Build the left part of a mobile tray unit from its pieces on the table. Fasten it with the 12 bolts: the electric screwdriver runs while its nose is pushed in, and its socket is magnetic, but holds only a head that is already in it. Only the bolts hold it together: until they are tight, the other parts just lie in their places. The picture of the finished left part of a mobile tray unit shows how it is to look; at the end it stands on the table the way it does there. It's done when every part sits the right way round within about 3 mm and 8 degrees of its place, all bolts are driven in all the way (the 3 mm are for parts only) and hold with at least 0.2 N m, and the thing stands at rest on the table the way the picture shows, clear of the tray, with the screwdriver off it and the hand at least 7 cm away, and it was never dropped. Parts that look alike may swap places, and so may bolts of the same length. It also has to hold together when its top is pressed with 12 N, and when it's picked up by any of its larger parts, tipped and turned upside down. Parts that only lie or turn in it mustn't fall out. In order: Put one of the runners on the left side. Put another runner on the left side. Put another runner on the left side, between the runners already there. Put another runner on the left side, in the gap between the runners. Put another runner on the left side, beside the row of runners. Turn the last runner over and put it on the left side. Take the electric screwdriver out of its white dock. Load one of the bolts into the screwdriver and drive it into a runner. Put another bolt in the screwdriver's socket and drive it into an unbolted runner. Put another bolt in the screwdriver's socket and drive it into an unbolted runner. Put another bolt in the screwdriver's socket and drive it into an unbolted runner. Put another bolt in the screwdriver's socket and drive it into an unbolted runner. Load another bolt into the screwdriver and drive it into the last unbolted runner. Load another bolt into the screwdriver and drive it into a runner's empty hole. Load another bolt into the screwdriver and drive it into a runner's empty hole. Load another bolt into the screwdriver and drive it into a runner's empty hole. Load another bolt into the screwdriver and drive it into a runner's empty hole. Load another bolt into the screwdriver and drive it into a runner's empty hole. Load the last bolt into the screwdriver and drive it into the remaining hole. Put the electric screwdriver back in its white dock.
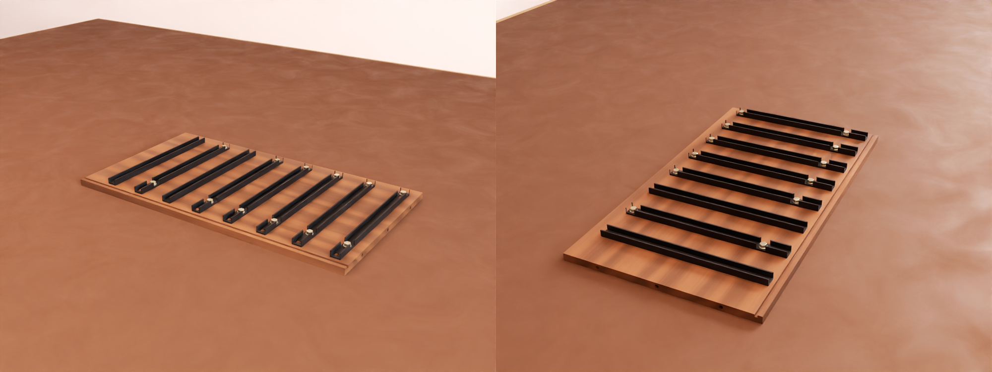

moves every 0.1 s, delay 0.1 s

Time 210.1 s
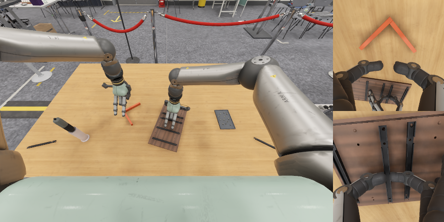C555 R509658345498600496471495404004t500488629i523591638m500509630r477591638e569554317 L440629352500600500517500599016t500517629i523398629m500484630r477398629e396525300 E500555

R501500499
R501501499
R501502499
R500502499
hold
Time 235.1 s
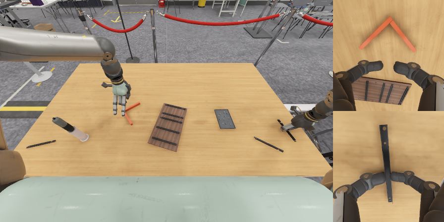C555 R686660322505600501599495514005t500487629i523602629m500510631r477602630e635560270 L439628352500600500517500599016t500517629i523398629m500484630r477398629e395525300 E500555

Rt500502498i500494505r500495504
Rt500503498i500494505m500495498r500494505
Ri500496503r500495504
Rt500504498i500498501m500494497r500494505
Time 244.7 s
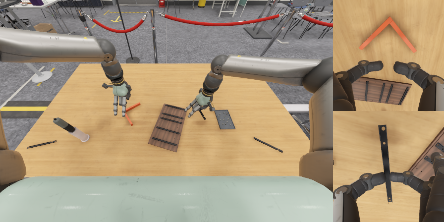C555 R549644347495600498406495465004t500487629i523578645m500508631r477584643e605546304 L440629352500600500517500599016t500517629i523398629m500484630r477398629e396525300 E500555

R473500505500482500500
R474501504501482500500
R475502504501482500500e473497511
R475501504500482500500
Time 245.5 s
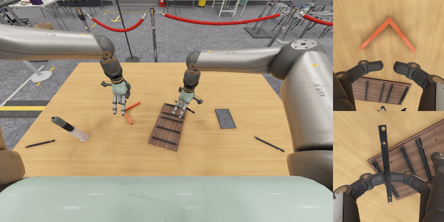C555 R526642352497600496438495421004t500487629i523578645m500508631r477584643e582542314 L440626352500600500517500599016t500517629i523398629m500484630r477398629e396524300 E500555

R477502504501482501500
R479505503500484500500
R481508501500487500500
R487512501500491500500
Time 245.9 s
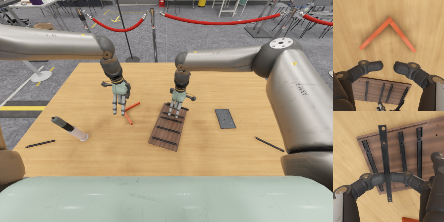C555 R516644354498600495461495408004t500487629i523578645m500508631r477584643e571542316 L440627352500600500517500599016t500517629i523398629m500484630r477398629e396524300 E500555

R493513501501494500500
R498512500501497500500
R500508499
R501504500
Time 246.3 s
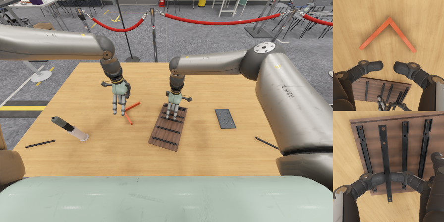C555 R512650354499600495471495404004t500487629i523578645m500508631r477584643e566545317 L440627352500600500517500599016t500517629i523398629m500484630r477398629e396524300 E500555

R501501500
hold
hold
hold
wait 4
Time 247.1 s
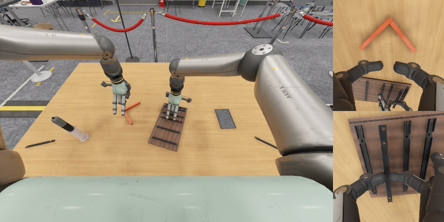C555 R512651354499600495471495405004t500487629i523578645m500508631r477584643e566546317 L440627352500600500517500599016t500517629i523398629m500484630r477398629e396524300 E500555

hold
hold
hold
hold
Rm500493495
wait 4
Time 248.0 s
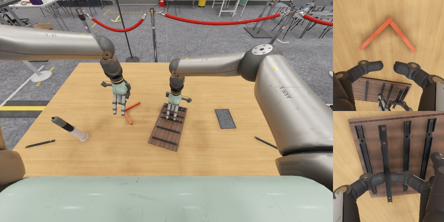C555 R512651354499600495471495405004t500487629i523578645m500508630r477584643e566546317 L440627352500600500517500599016t500517629i523398629m500484630r477398629e396524300 E500555

hold
Rm500494496
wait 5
R501500499t500504498m500495497
R501504498499500501500t500503498i500501499r500505497
R501507498t500503499i500503498m500496498r500506496
R501509498500499501500t500502499i500505498r500507495
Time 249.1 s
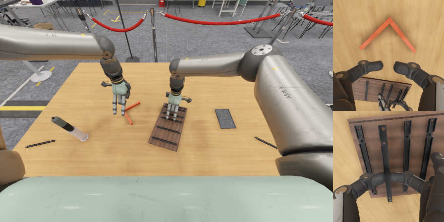C555 R512652354498600495471494405004t500487629i523578645m500508630r477584643e566547317 L440627352500600500517500599016t500517629i523398629m500484630r477398629e396524300 E500555

R501509497i500506497m500497498r500507495
R501506498i500505497r500507495
R501503499i500504497r500507495
Ri500504498r500507495
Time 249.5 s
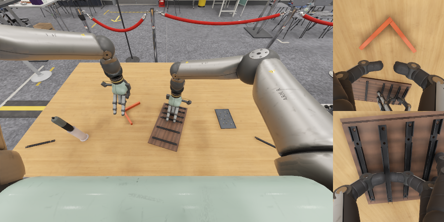C555 R512656354498600495472494404004t500487629i523584642m500508630r477588641e566549317 L440627352500600500517500599016t500517629i523398629m500484630r477398629e396524300 E500555

Ri500504498m500498499
hold
Ri500502499
Rr500504497
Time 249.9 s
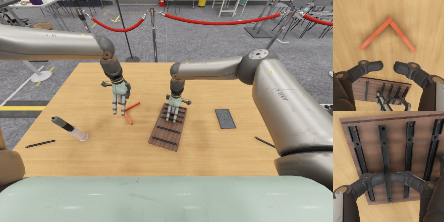C555 R512656354498600495472494404004t500487629i523588640m500508630r477591638e566549317 L440627352500600500517500599016t500517629i523398629m500484630r477398629e396524300 E500555

hold
Ri500501499r500504497
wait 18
R501500499
R501501499
R501502499
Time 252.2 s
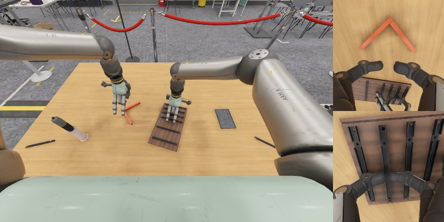C555 R512656354498600495472494404004t500487629i523590638m500508630r477594636e566549317 L440627352500600500517500599016t500517629i523398629m500484630r477398629e396524300 E500555

R501502499
hold
hold
hold
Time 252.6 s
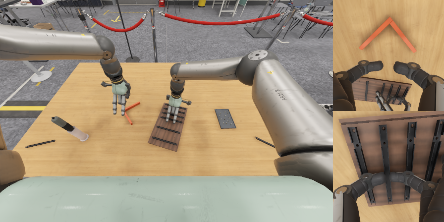C555 R512657354498600495472494404004t500487629i523590638m500509630r477594636e566550317 L440627352500600500517500599016t500517629i523398629m500484630r477398629e396524300 E500555

hold
hold
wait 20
Rt500501500m500499500r500501499
Rt500501500m500499500r500501500
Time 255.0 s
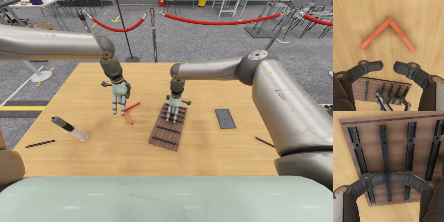C555 R512657354498600495472494404004t500487629i523590638m500509630r477594636e566550317 L440627352500600500517500599016t500517629i523398629m500484630r477398629e396524300 E500555

Rt500499500m500501500
R501500499r500501500
Rt500498500m500502500
Rt500498500m500502500
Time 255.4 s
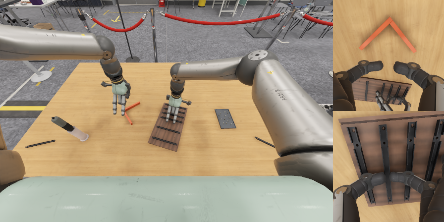C555 R512657354497600495472494404005t500487629i523590638m500509630r477595636e566550317 L440627352500600500517500599016t500517629i523398629m500484630r477398629e396524300 E500555

Rt500497500i500501500m500503500
Rt500497500
Rt500497500r500501499
hold
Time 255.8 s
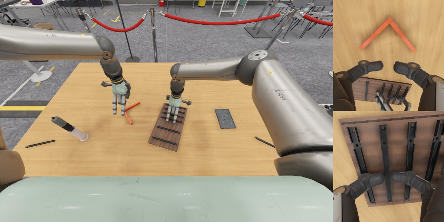C555 R512657354498600495472494404011t500484628i523592638m500512631r477593637e566550317 L440627352500600500517500599016t500517629i523398629m500484630r477398629e396524300 E500555

hold
Rt500500501i500500499
hold
R501498499i500500499
R501494499t500498500m500502500
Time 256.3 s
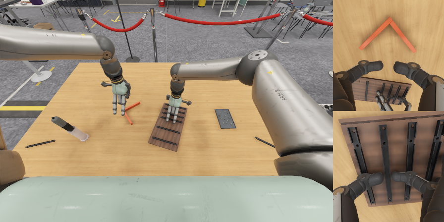C555 R512657354498600495472494404012t500483629i523591638m500512631r477591638e566550317 L440627352500600500517500599016t500517629i523398629m500484630r477398629e396524300 E500555

R501488499i500503498m500503500r500505496
R501483499t500499500i500506496m500503500r500508494
R500480500i500509494
R499483500t500501500i500508494r500505496
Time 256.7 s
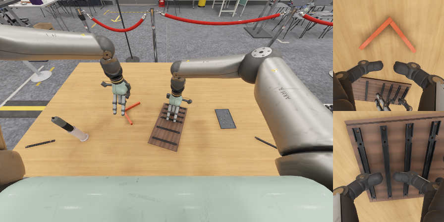C555 R512653354498600495472494404016t500482629i523594636m500515631r477593637e567547317 L440627352500600500517500599016t500517629i523398629m500484630r477398629e396524300 E500555

R500492499r500504496
Rr500504496
Ri500502499
Rr500504496
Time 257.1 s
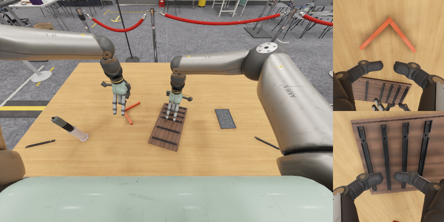C555 R512649354498600495472494404016t500482629i523601630m500516631r477597634e567545317 L440627352500600500517500599016t500517629i523398629m500484630r477398629e396524300 E500555

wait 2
Ri500502498
Ri500502498
Rr500504497
hold
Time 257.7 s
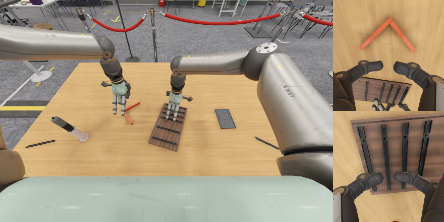C555 R512649354498600495472494404016t500482629i523601631m500516631r477597634e567545317 L440627352500600500517500599016t500517629i523398629m500484630r477398629e396524300 E500555

hold
Rr500504496
hold
Rr500504497
Rr500502498
Rr500503497
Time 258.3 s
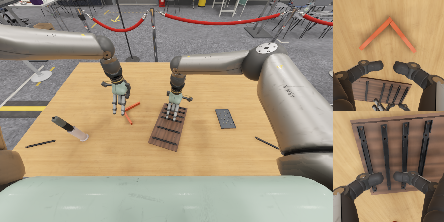C555 R512649354498600495472494404016t500482629i523601631m500516631r477600632e567545317 L440627352500600500517500599016t500517629i523398629m500484630r477398629e396524300 E500555

hold
hold
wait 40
B497500500
B485500500
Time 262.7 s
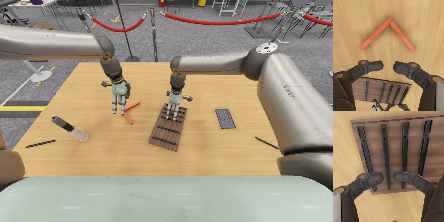C555 R512649354498600495472494404016t500482629i523601631m500516631r477603629e567545317 L440627352500600500517500599016t500517629i523398629m500484630r477398629e396524300 E500555

B470499500
B456498500
B450498500
B451499500
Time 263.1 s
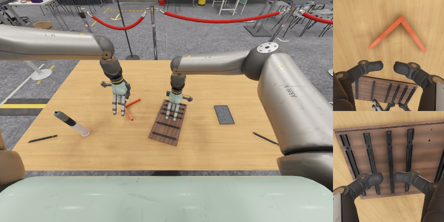C555 R512649353498600494472494404016t500482629i523601631m500516631r477602629e568545315 L440627350500600499517501599016t500517629i523398629m500484630r477398629e396523297 E500555

B461499500
B475499499
hold
hold
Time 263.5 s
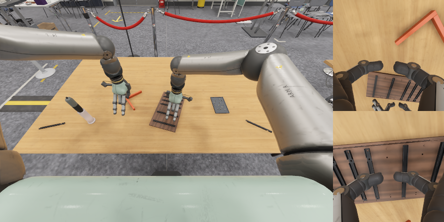C555 R512648356498600495472495404016t500482629i523601631m500516631r477603629e567546319 L440626353500600500517500599016t500517629i523398629m500484630r477398629e396524302 E500555

hold
hold
hold
hold
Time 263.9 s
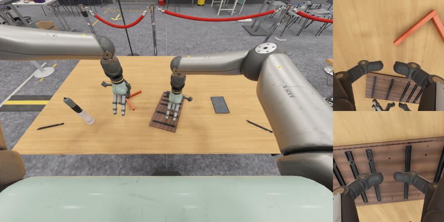C555 R512649354498600494472494404016t500482629i523601631m500516631r477603629e567545316 L440627351500600499517501599016t500517629i523398629m500484630r477398629e396524299 E500555

hold
hold
hold
hold
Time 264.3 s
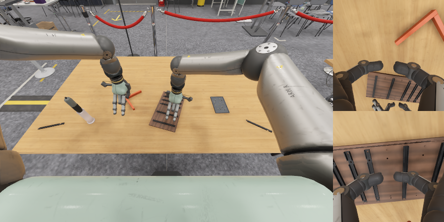C555 R512649354498600495472494404016t500482629i523601631m500516631r477603629e567545317 L440627352500600500517500599016t500517629i523398629m500484630r477398629e396524300 E500555

hold
hold
hold
hold
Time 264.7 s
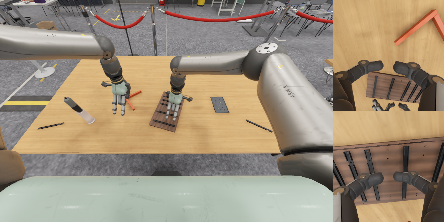C555 R512649354498600495472494404016t500482629i523601631m500516631r477603629e567545317 L440627352500600500517500599016t500517629i523398629m500484630r477398629e396524300 E500555

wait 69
R503499499 L499499500500499500500
R508498497 L495499504500496500500
R516496495500501499500 L489499510500492500500
R528494494499502499500 L481499517500487500500
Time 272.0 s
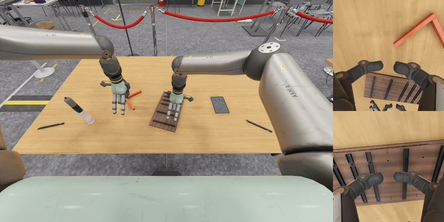C555 R514648354498600495472494404016t500482629i523601631m500516631r477603629e569545317 L438627353500600499513501599016t500517629i523398629m500484630r477398629e396524300 E500555

R538492492499502499500 L473499523500482500500
R546491489499503498500 L466499527500477500500
R550491487498503498500 L461498528500474501500
R553492487498503498500 L457498525500471501500
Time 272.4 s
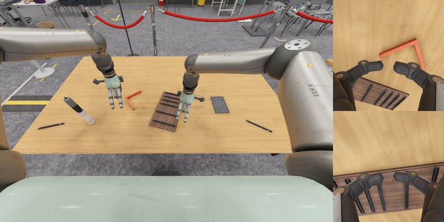C555 R531645350500600493468494406016t500482629i523601631m500516631r477603629e582542314 L425627364501600499483501599016t500517629i523398629m500484630r477398629e395527300 E500555

R553492488498503498500e535491485 L457499521500469500500
R551492489498503498500 L457500515500467500500
R551493489498503498500 L456501510500466500500
R551495488498503498500 L457501506500466500500
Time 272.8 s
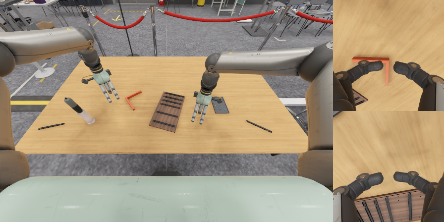C555 R554643346502600491463492407016t500482629i523601631m500516631r477603629e598539307 L406627372501600498440502580016t500517629i523398629m500484630r477398629e396532302 E500555

R553495487498504497500 L457500504500465500500
R554495487499504497500 L457500501500465501500
R554496487499503498500e525496479 L457502499500465501500
R554497487498503498500 L458504496500465500500
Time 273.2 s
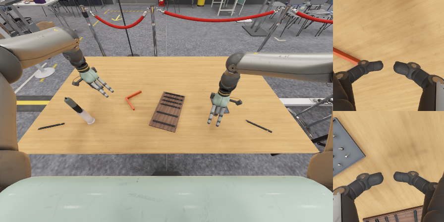C555 R577641340505599488458492410016t500482629i523601631m500516631r477603629e612538298 L387628374502600499407502538016t500517629i523398629m500484630r477398629e394538302 E500555

R551498489498503498500 L459504495501466500500
R552499490498503498500 L458505492500466500500
R553500489499503497500 L458506489500466500500e506517505
R552502488499503497500e513501484 L460506487501466500500
